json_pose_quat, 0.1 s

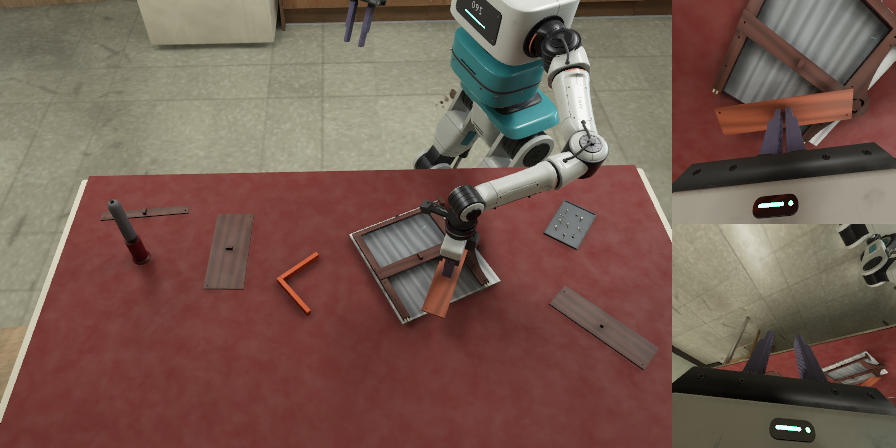R 397 -245 240, 35 24 -91, -57 82 0, 40. L 483 525 81, 0 0 -100, -72 -70 0, 7. Base. Camera 1011 1109 1235, -22 -57 -79, -92 39 -2
{"right": {"position": [0.397, -0.245, 0.240], "rotation": [0.207, -0.294, 0.931, 0.066], "gripper": 0.040}, "left": {"position": [0.483, 0.525, 0.081], "rotation": [0.002, -0.921, 0.390, 0.000], "gripper": 0.007}, "base": [0.000, 0.000, 0.000]}

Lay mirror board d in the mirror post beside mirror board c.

{"left": {"position": [0.492, 0.508, 0.080], "rotation": [0.002, -0.862, 0.507, 0.000], "gripper": 0.000}}
